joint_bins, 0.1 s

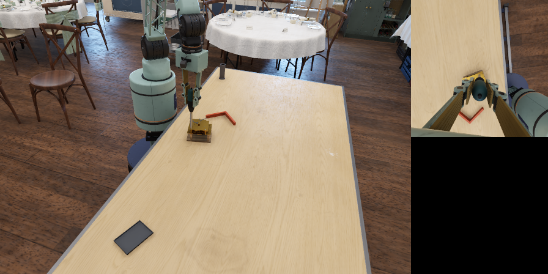R joints 69 17 126 -1 37 61, 223 -515 237, -1 0 -100, -78 63 1, 35. Torso joints 50. Base. Camera 167 -1660 867, 9 80 -59, 100 -9 2

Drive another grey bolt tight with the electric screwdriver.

128 128 128 128 127 128 1 128 128 128 128
